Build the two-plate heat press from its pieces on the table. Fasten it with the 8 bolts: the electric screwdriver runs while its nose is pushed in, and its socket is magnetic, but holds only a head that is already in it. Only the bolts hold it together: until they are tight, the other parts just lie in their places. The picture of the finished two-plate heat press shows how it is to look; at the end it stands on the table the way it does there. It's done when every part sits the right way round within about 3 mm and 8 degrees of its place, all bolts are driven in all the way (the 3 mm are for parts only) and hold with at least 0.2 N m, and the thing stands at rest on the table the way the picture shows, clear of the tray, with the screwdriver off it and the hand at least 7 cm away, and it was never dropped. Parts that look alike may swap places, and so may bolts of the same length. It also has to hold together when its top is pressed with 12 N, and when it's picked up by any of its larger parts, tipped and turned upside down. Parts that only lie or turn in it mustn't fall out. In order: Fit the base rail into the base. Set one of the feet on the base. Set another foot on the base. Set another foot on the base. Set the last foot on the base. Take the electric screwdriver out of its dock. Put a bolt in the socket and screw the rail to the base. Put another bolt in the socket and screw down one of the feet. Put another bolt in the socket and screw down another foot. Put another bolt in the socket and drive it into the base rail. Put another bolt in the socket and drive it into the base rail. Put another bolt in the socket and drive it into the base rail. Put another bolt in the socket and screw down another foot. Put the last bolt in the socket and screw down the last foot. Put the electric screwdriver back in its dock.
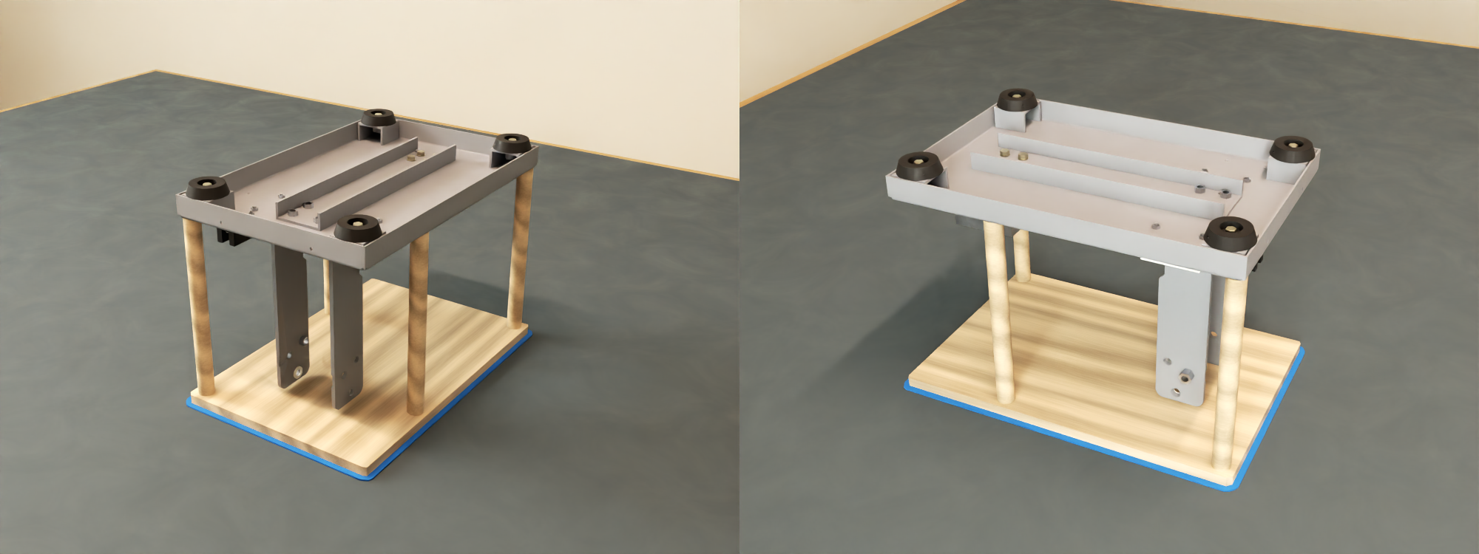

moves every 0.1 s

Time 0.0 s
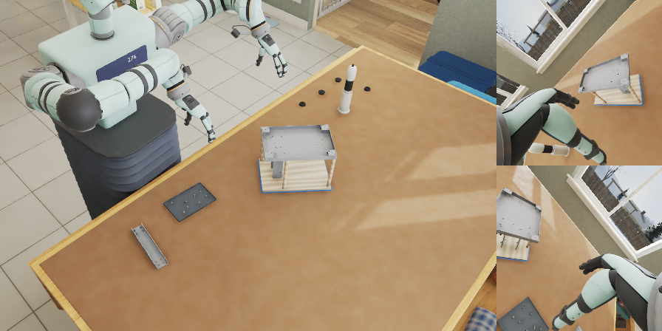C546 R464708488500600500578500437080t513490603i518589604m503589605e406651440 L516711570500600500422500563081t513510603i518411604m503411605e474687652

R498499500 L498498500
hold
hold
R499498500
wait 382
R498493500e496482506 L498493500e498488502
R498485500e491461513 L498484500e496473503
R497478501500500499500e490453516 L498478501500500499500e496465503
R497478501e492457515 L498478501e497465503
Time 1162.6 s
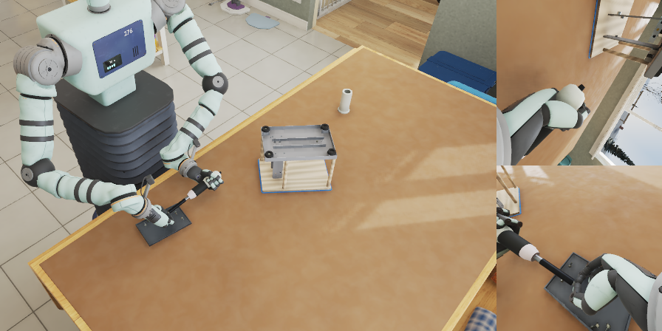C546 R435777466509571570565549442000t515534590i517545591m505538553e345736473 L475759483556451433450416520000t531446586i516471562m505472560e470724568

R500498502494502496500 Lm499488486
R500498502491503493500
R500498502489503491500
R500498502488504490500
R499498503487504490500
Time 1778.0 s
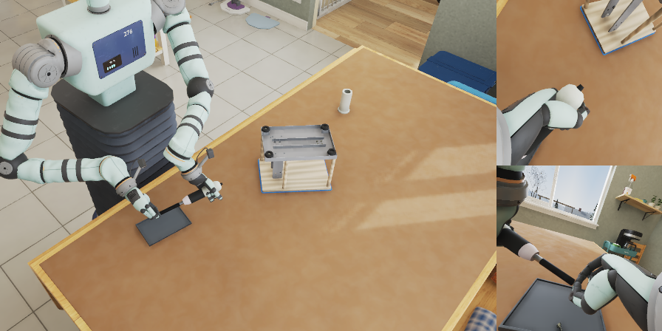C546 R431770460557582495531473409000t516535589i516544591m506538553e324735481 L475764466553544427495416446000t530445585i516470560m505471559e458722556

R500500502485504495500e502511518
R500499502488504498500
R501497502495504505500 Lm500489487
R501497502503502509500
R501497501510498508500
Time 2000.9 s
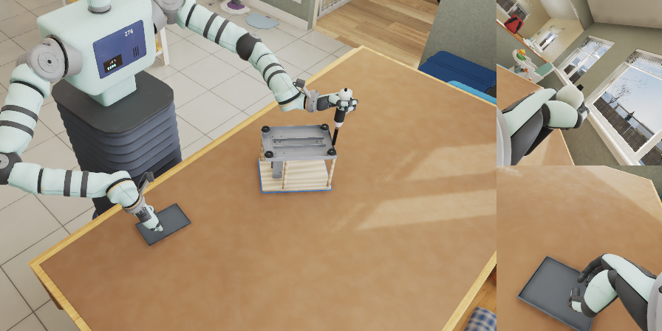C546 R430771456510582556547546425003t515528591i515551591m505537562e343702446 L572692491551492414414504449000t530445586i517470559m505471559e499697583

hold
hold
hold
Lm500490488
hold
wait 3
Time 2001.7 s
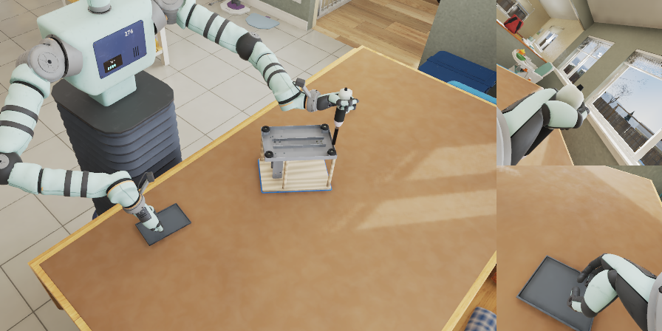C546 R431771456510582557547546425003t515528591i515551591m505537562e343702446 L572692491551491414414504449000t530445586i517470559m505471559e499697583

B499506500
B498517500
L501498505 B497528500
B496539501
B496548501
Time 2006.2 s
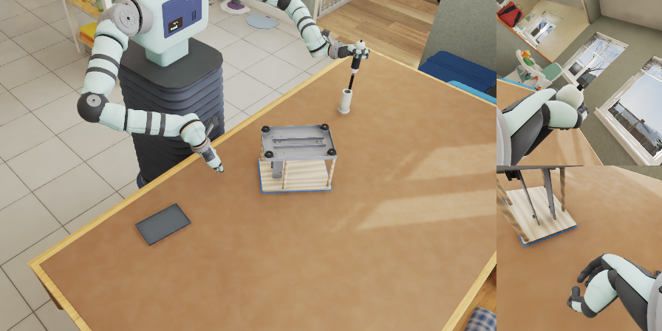C546 R473771518509582557547546425003t515528591i515551591m505537562e385702506 L602713590535492407407503465000t530445586i516470559m505471559e537705688

hold
L499498501
hold
hold
hold
hold
hold
hold
hold
Lt499491494
hold
hold
hold
hold
hold
hold
hold
hold
hold
hold
Lt498491494
hold
hold
Lt497491495
hold
hold
hold
Li502492482m499489488
hold
hold
hold
hold
Lt498491493m501490488
hold
Li501492482
hold
hold
hold
hold
hold
hold
hold
Lt498492495
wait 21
Lm499489488
hold
hold
hold
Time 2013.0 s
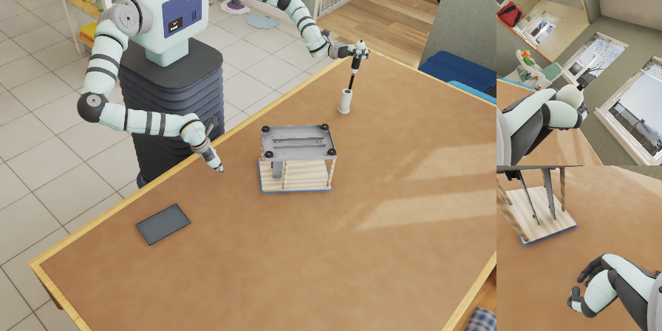C546 R473771518509582557547546425003t515528591i515551591m505537562e385702506 L602713590535492407407503464000t530445585i517470559m504471559e537705688

hold
Lm501489488
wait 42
Lm499489488
hold
hold
hold
Li502492482
Lm501489488
hold
hold
hold
hold
hold
Li501492482
hold
hold
hold
hold
hold
hold
hold
hold
hold
hold
hold
hold
hold
hold
hold
hold
hold
hold
hold
hold
hold
hold
hold
hold
hold
hold
hold
hold
Lm499490488
hold
hold
hold
hold
Lm501489488
hold
hold
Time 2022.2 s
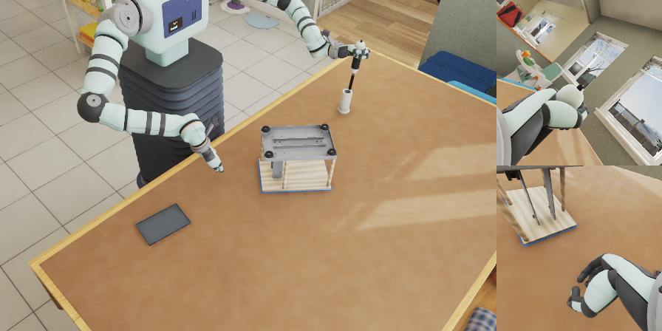C546 R473771518509582557547546425003t515528591i515551591m505537562e385702506 L602713590535492407407503464000t530445585i517470559m505471559e537705688

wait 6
L499499501
L498501503501501499500
L496503505
L495505507500500499500
L496505506500500498500
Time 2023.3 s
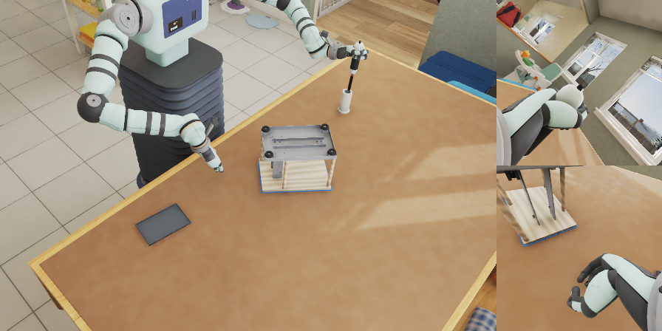C546 R473771518509582557547546425003t515528591i515551591m505537562e385702506 L601715592535492407406505465000t530445585i517470559m505471559e536706689

L496506504
L497506503
L498506502
L499506501
L499506501
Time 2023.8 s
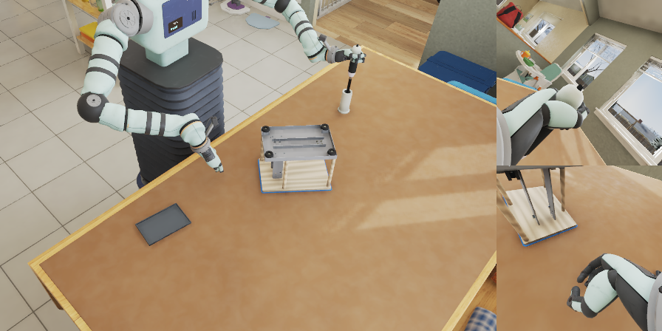C546 R473771518509582557547546425003t515528591i515551591m505537562e385702506 L600719593534491406406506465000t530445585i517470559m505471559e534709690

L499504501
hold
hold
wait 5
L498499500
L498503500
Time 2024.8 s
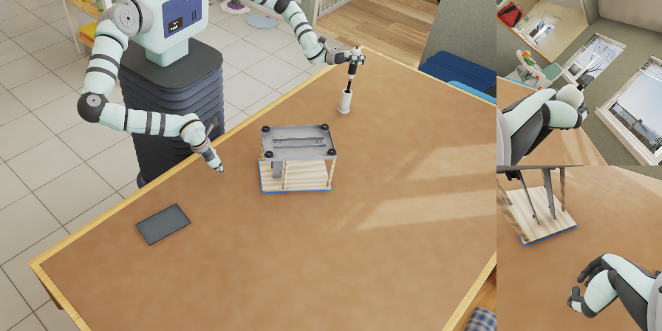C546 R473771518509582557547546425003t515528591i515551591m505537562e385702506 L600721593534491406406506465000t530445585i517470559m505471559e534710689

L499507500
L499513501
L498517501m499490488
L498519501
L499520500
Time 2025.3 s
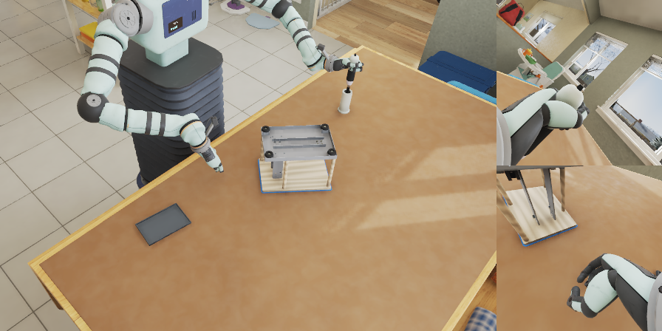C546 R473771518509582557547546425003t515528591i515551591m505537562e385702506 L600730593534491406406506465000t530445585i517470559m504471559e532714687

L499516501
L499511501
L499505501m501490488
hold
hold
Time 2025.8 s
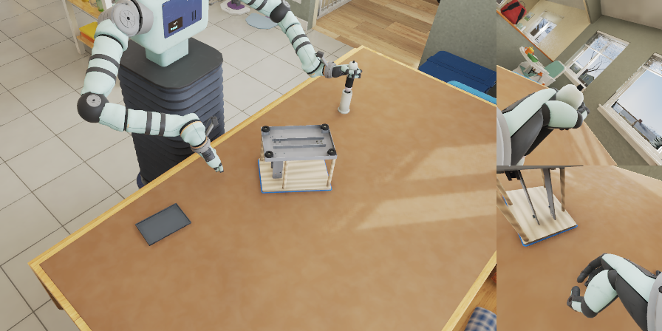C546 R473771518509582557547546425003t515528591i515551591m505537562e385702506 L600736593534491406406506465000t530445585i517470559m505471559e530717685

hold
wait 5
L499500501
L499503501
L499504500
L499503500
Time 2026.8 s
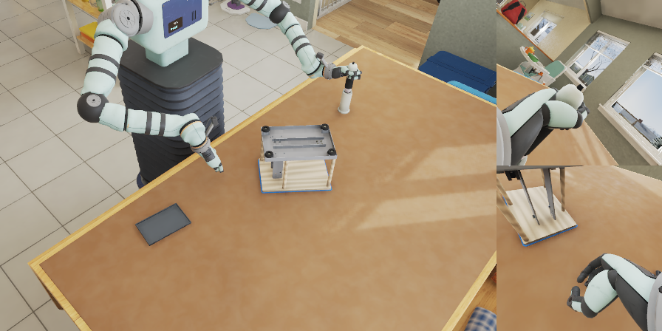C546 R472771518509582557547546425003t515528591i515551591m505537562e385702506 L600738593534491406406506465000t530445585i517470559m505471559e530718684

L499503500
L499503500
L499503501
L499502501
hold
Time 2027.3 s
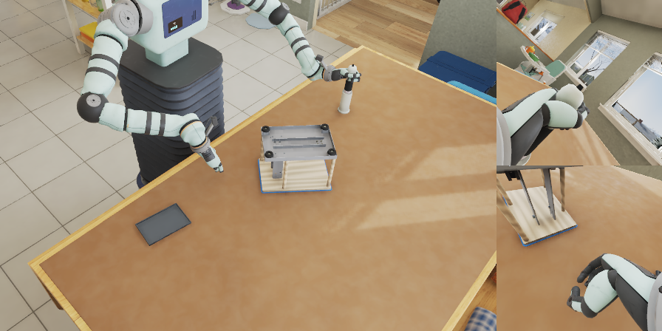C546 R472771518510582557547546425003t515528591i515551591m505537562e385702506 L600740593534491406406506465000t530445585i517470559m505471559e529719683

hold
hold
hold
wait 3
L499500501499500499500t499500500i501496495m500496495
Lt499504504i500499503m500496498
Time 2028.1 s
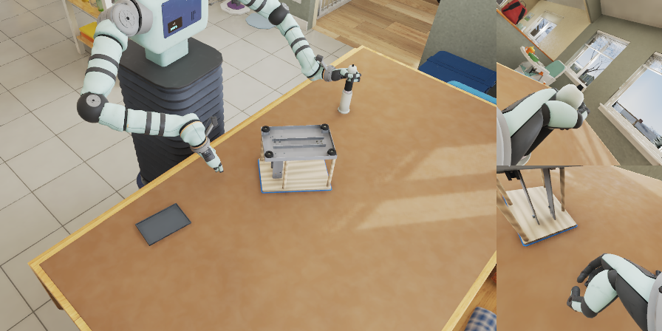C546 R472771518510582557547546425003t515528591i515551591m505537562e385702506 L600740593534491406406506465000t531446586i517469560m505471560e529719683

Lt499518514i500496525m500496511
Lt492536520i501475543m499476537
Lt489549515i504448540m499451543
Lt486543507i503450523m499444534
Lt493531499i499462502m500463512
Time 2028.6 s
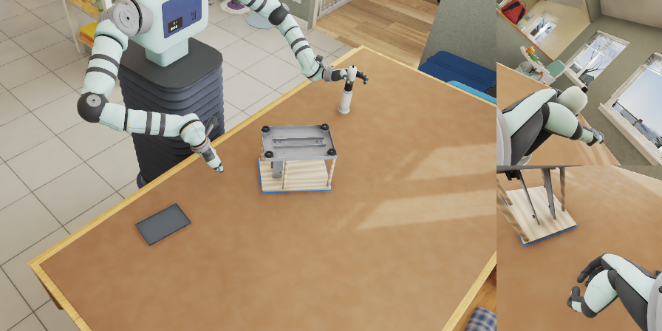C546 R472771518509582557547546425003t515528591i515551591m505537562e385702506 L600740593534491406406506465050t521492607i520427608m504432605e529719683

L499499501t491519497m500485501
Li498493498m500491499
hold
hold
hold
Li500499500
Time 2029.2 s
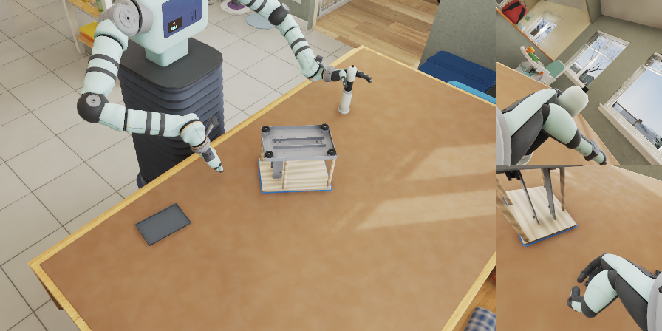C546 R472771518510582557547546425003t515528591i515551591m505537562e385702506 L600740593534491406406506465081t512510603i518412604m504410605e529719683

L499498502
L497497506e502495505
L495495513
L492493520
L490492525
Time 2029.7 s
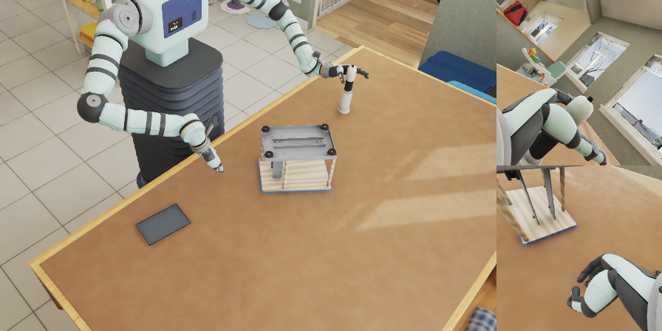C546 R472771518509582557547546425003t515528591i515551591m505537562e385702506 L598739600534491407407506465081t512511603i518412605m504410605e529717689

L490492527
L490492527
L490492527
L490492527
L490493527
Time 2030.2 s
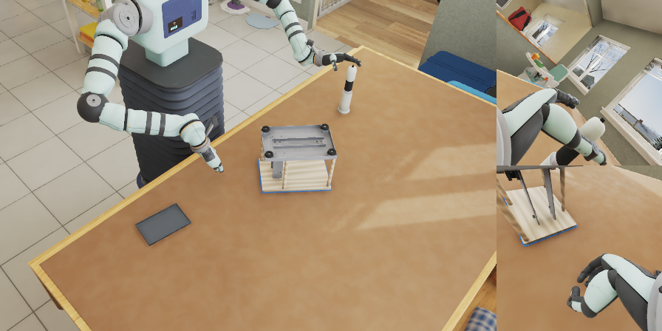C546 R472771518510582557547546425003t515528591i515551591m505537562e385702506 L593735615534491406407506465081t512510603i518412605m504410605e526711703

L490494524
L493494517
L496495510
hold
L498499501
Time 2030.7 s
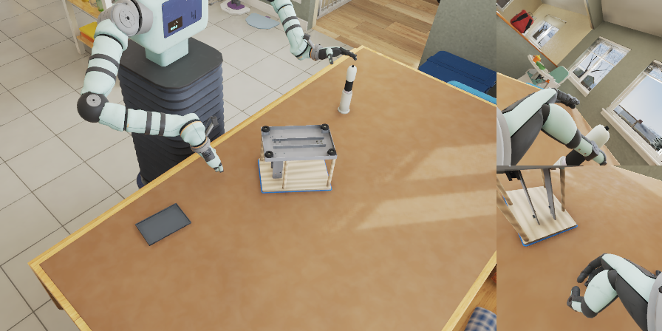C546 R472771518509582557547546425003t515528591i515551591m505537562e385702506 L590734621534491406406506465081t512510603i518412605m504410605e524707710

hold
L499498500
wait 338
R499498500t500497500i500503500
R496495497t499491500i499508500
R493491493t498486500i498514500
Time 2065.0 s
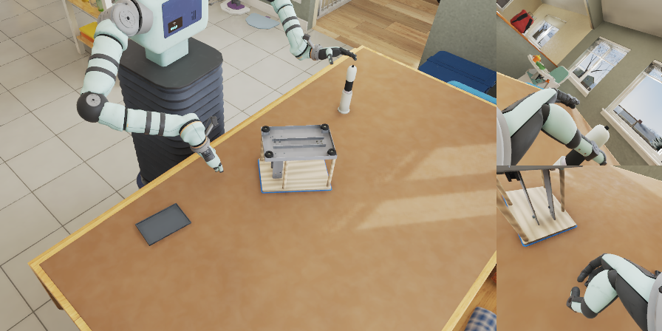C546 R472771517509582557547546425005t515527591i515552591m505537562e385701506 L590734621534491406406506465081t512510603i518412605m504410605e524707710

R489486488t498484501i498517501
R486482484t499484506i498518507
R485480483t500484511i499518513
R484480483t500482512i500515512
R484480483t501483507i501511506
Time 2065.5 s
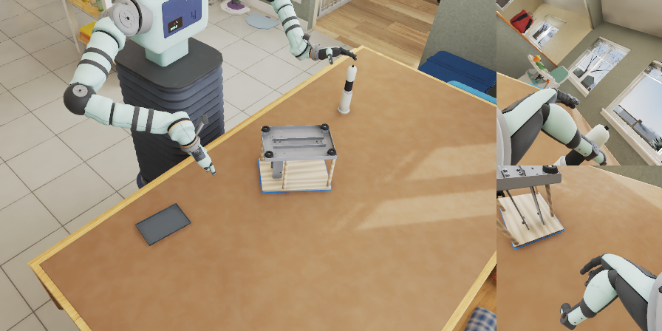C546 R465762509510582556547546425045t513501601i512582604m505537562e378693504 L590734621534491406406506465081t512511603i518412605m504410605e524707710

R484480483t501489502i501506500
R484480483t500496500i500504499
R485481483t499498499
R488485487i500503499
R492490492
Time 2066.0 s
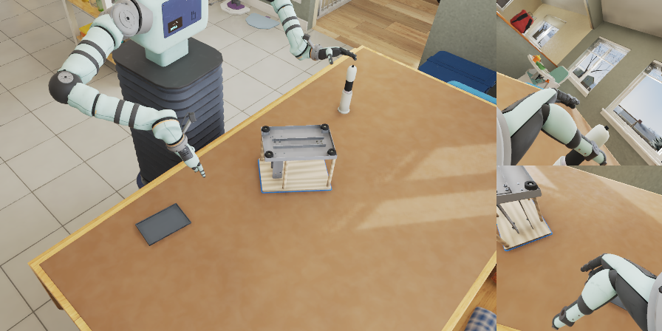C546 R457752500510582556547546425059t513491603i513589604m505537562e371683505 L590734621534491406406506465081t512510603i518412605m504410605e524707710

R496494496t500499500
hold
hold
hold
hold
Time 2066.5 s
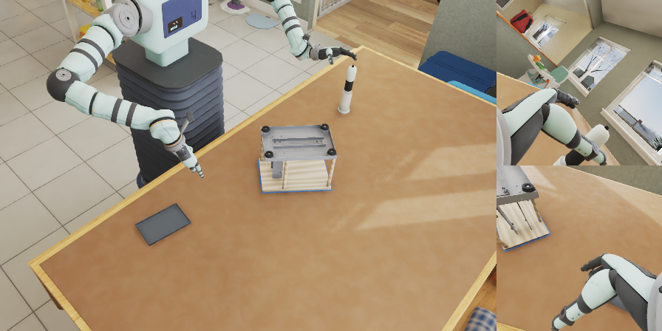C546 R456751498510582557547546425061t513489603i513589604m505537562e371682505 L590734621534491406406506465081t512510603i518412605m504410605e524707710

hold
hold
hold
hold
hold
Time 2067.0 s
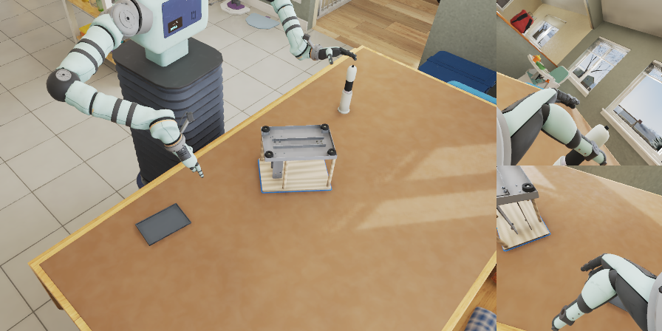C546 R456751499510582557547546425061t513490603i513589604m505537562e371682505 L590734621534491406406506465081t512510603i518412605m504410605e524707710

done
